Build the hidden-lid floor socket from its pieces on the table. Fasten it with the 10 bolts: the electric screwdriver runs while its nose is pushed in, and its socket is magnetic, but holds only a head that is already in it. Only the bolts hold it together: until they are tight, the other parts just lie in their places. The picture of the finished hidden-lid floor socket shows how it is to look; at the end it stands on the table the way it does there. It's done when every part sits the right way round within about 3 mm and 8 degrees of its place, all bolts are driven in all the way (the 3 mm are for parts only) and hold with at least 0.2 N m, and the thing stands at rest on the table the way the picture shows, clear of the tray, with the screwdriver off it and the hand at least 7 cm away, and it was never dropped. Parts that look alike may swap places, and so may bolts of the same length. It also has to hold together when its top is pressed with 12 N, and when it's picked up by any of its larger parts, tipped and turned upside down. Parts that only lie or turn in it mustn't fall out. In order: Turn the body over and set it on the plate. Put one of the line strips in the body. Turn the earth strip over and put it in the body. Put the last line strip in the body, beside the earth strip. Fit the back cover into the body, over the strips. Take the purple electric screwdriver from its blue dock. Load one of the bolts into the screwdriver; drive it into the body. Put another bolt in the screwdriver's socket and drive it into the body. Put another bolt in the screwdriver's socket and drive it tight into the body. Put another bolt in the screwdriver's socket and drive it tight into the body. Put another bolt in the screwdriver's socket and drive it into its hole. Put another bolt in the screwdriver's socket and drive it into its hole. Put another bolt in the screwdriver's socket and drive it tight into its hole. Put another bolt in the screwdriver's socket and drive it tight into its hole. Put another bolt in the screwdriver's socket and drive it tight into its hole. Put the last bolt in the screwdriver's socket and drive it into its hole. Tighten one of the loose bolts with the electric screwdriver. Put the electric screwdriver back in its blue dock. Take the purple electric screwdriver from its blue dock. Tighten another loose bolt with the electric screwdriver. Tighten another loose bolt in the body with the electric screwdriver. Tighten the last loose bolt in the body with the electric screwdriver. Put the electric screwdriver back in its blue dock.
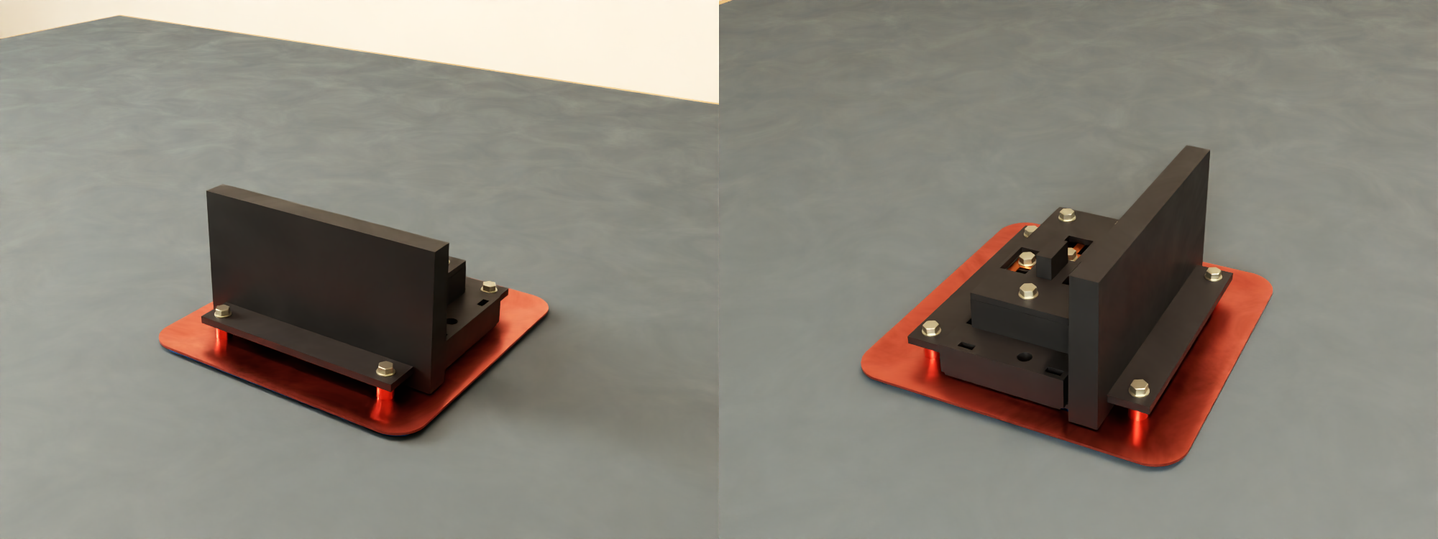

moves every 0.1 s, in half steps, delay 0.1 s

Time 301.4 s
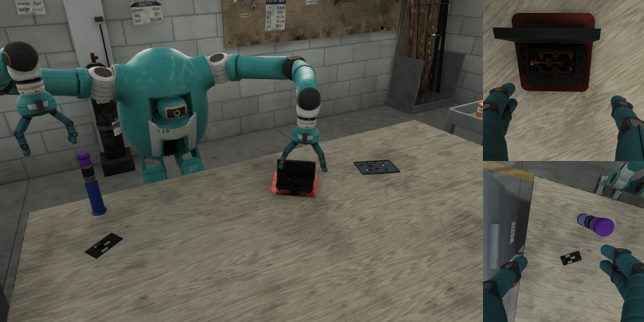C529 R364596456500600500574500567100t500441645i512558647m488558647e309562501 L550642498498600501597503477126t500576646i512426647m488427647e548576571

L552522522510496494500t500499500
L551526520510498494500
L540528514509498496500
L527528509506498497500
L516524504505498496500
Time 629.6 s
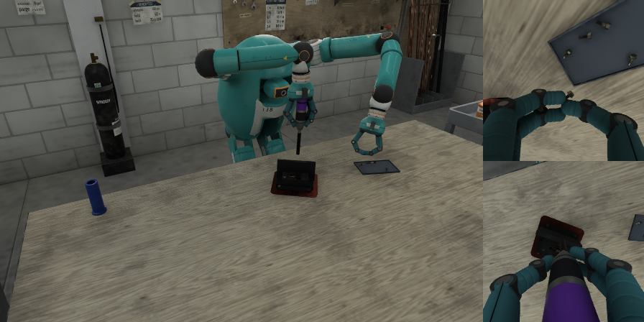C529 R549610523502600503598497521021t500480645i512516646m488520645e473559524 L611650531471592473586512450000t500506628i512494630m488496629e650563610

R554466572e556474511 L474492517466560508500
R549470564 L474494517462558506500
R539476549 L474494517459558504500i500502499
R526484531 L476496518457556503500
R514490515 L476492514454552504500
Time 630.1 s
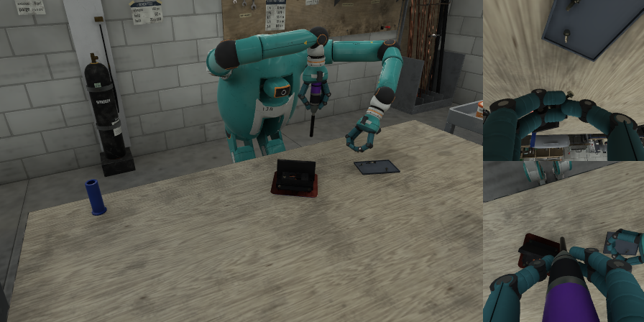C529 R563602541502600504598497521021t500480645i512516646m488520645e489553527 L603648536450579466545490411000t500506629i512494630m488496629e656573620

R506494506 L476490514451550502500
L473490515449550501500
L473490515446546502500
L473492515444544501500
L474492517443542500500
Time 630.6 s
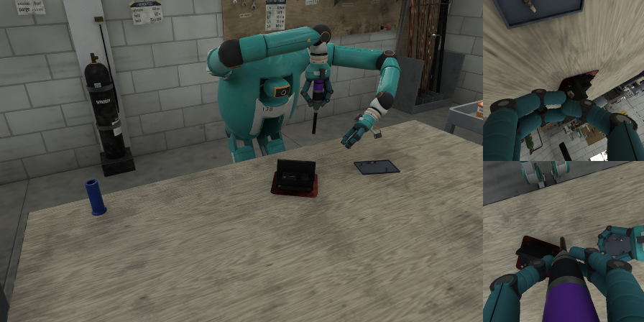C529 R565601543502600504598497521021t500480645i512516646m488520645e491552527 L596645540431561461502448414000t500506629i512495630m488496629e659586630

L471494518440538501500
L471494518438534500500e497560530
L472492516436530499500
L471492516436528500500
L472494514434526499500
